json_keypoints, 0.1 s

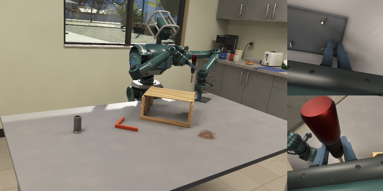R 476 6 300, 54 68 -49, 78 -62 0, 29. L 393 190 21, 0 0 -100, 38 -92 0, 11. Base. Camera 1801 -1319 589, -79 54 -28, 54 84 8
{"right": {"points": [411.5, -75.7, 359.2, 457.2, 21.2, 299.8, 495.6, -9.2, 300.0]}, "left": {"points": [392.3, 189.7, 140.5, 398.6, 175.9, 20.5, 386.9, 204.1, 20.6]}, "base": [0.0, 0.0, 0.000]}

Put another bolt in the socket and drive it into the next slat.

{"right": {"points": [411.2, -75.9, 359.8, 468.2, 12.0, 300.6, 484.0, -0.4, 300.6]}, "left": {"points": [392.1, 189.7, 137.5, 398.6, 175.9, 17.5, 386.8, 204.1, 17.5]}, "base": [0.0, -0.1, 0.000]}
